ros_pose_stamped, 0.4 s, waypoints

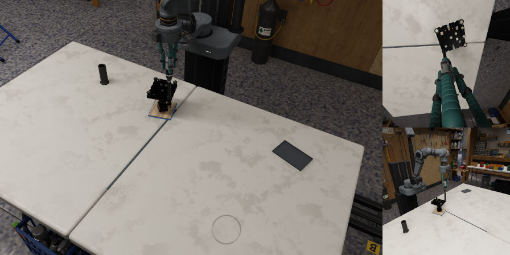R 542 90 297, 0 1 -100, -79 -62 -1, 32. Base. Camera 1547 648 1098, -65 -29 -71, -44 90 4
pose: {position: {x: 0.5416, y: 0.0896, z: 0.2966}, orientation: {x: -0.899, y: 0.437, z: 0.001, w: 0.005}}
gripper: {position: 0.0323}
base: {forward: 0.0000, left: 0.0000, turn_left: 0.000}

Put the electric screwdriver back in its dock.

pose: {position: {x: 0.5416, y: 0.0895, z: 0.2986}, orientation: {x: -0.900, y: 0.436, z: 0.001, w: 0.001}}
gripper: {position: 0.0000}
base: {forward: 0.0000, left: -0.0001, turn_left: 0.000}
